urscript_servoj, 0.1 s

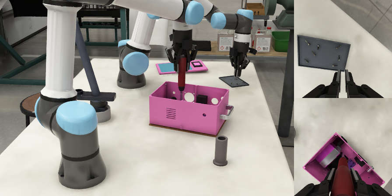R joints 46 9 100 108 90 106, 338 58 218, 0 0 -100, 87 49 0, 37. L joints -19 17 111 123 86 16, 590 442 75, -6 -10 -99, 58 -81 5, 10. Camera 427 -1422 690, -14 91 -38, 99 15 -2
servoj([0.7985, 0.1549, 1.7376, 1.8880, 1.5692, 1.8518]) # right
rq_move(145) # right
servoj([-0.3311, 0.3018, 1.9450, 2.1476, 1.4943, 0.2821]) # left
rq_move(227) # left

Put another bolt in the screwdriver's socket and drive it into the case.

servoj([0.7985, 0.1542, 1.7356, 1.8853, 1.5692, 1.8518]) # right
rq_move(173) # right
servoj([-0.3231, 0.3239, 1.9748, 2.2924, 1.5601, 0.2492]) # left
rq_move(226) # left
